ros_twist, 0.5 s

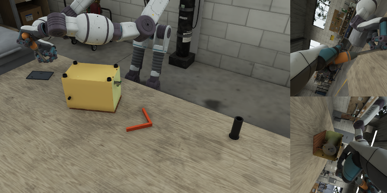R 790 -200 202, 79 54 -28, -53 84 11, 0, tips 24 50 133, 28 65 135, 8 56 78. L 923 -188 327, 54 -40 -74, 18 92 -36, 0, tips 85 -117 98, 31 -39 87, 7 -40 73. Base. Camera 1609 871 856, -71 -39 -58, -48 88 0

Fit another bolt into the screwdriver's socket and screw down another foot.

right_twist: {linear: {x: 0.002, y: 0.000, z: 0.009}, angular: {x: 0.00, y: 0.00, z: 0.00}}
right_gripper: {position: 0.000}
right_thumb: {thumb_x: 0.000, thumb_y: 0.000, thumb_z: 0.000}
right_index: {index_x: 0.000, index_y: 0.000, index_z: 0.000}
right_middle: {middle_x: 0.000, middle_y: 0.000, middle_z: 0.000}
left_twist: {linear: {x: 0.000, y: 0.000, z: 0.000}, angular: {x: 0.00, y: 0.00, z: 0.00}}
left_gripper: {position: 0.000}
left_thumb: {thumb_x: 0.000, thumb_y: 0.000, thumb_z: 0.000}
left_index: {index_x: 0.000, index_y: 0.000, index_z: 0.000}
left_middle: {middle_x: 0.000, middle_y: 0.000, middle_z: 0.000}
cmd_vel: {linear: {x: 0.000, y: 0.000}, angular: {z: 0.000}}
